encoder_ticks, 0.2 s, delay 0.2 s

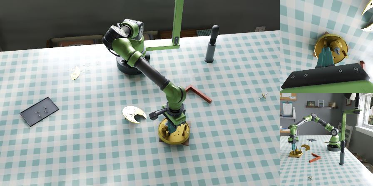R joints 25 55 62 90 -74 79 -90, 462 116 820, 1 0 -100, -90 -43 -1, 2. Camera 1229 -98 1974, -64 7 -76, 11 99 0
2332,2677,2754,3069,1202,2948,1022,2

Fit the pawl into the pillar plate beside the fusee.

2337,2686,2766,3071,1184,2957,1000,0
